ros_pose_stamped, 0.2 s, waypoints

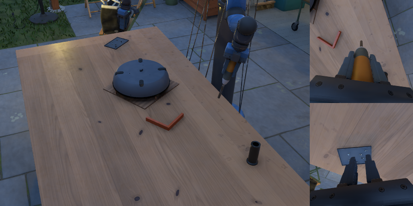R 402 -392 912, 10 -12 -99, 83 56 2, 22. L 357 528 1035, 16 -14 -98, -67 71 -21, 34. Base. Camera 1331 1519 1855, -42 -69 -59, -85 52 -1
right_pose: {position: {x: 0.4023, y: -0.3920, z: 0.9118}, orientation: {x: 0.468, y: 0.880, z: -0.029, w: 0.073}}
right_gripper: {position: 0.0221}
left_pose: {position: {x: 0.3573, y: 0.5280, z: 1.0350}, orientation: {x: -0.365, y: 0.925, z: -0.096, w: 0.047}}
left_gripper: {position: 0.0338}
base: {forward: 0.0000, left: 0.0000, turn_left: 0.000}

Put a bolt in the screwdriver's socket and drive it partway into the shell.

right_pose: {position: {x: 0.4031, y: -0.4322, z: 0.8805}, orientation: {x: 0.489, y: 0.867, z: -0.041, w: 0.087}}
right_gripper: {position: 0.0181}
left_pose: {position: {x: 0.3689, y: 0.4780, z: 1.0396}, orientation: {x: -0.314, y: 0.939, z: -0.124, w: 0.064}}
left_gripper: {position: 0.0221}
